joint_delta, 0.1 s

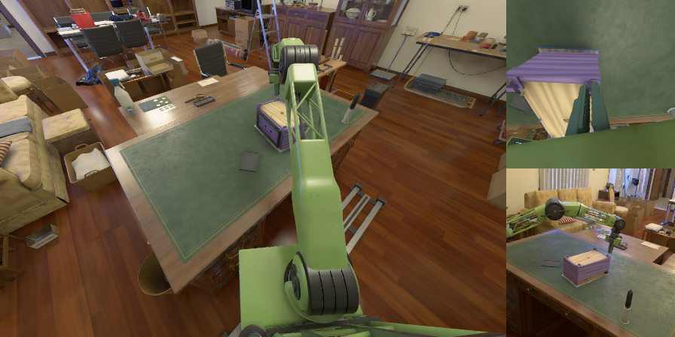R joints 3 60 47 -3 83 136, 1094 -67 180, -17 -5 -98, 65 -75 -7, 6. Torso joints 580. Base. Head -5 50. Camera 16 188 737, 64 -6 -77, -9 -100 0

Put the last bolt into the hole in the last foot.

R499502504499495501494 B500500500
